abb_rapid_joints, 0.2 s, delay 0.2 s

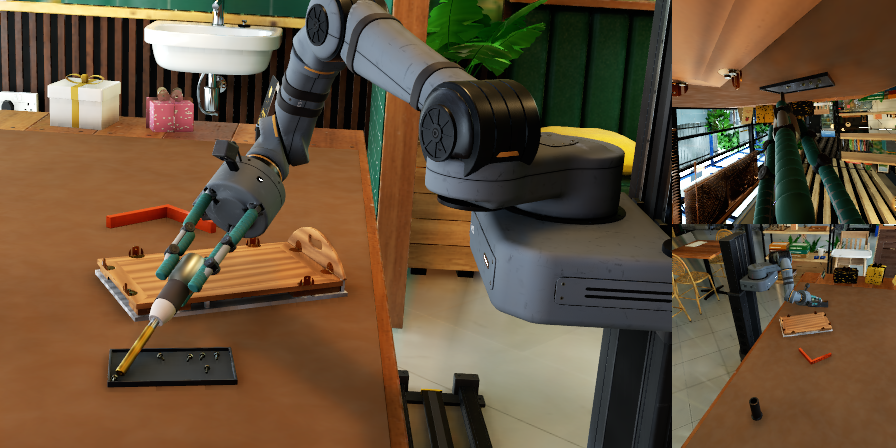R joints -40 98 67 82 18 98 -45, 515 -24 78, 36 81 -47, -81 3 -58, 37. Torso joints 698. Base. Camera 337 1227 528, -1 -96 -28, -100 -1 6
MoveAbsJ [-40.0,98.1,66.8,82.1,18.0,98.2,-45.5], vmax, fine, tool0;
g_MoveTo 36.6;
Set_torso [698.4];
Set_base [0.0,0.0,0.0];

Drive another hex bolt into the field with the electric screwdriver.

MoveAbsJ [-40.2,98.2,67.1,82.1,18.8,97.7,-45.6], vmax, fine, tool0;
g_MoveTo 19.7;
Set_base [0.0,-0.1,0.0];
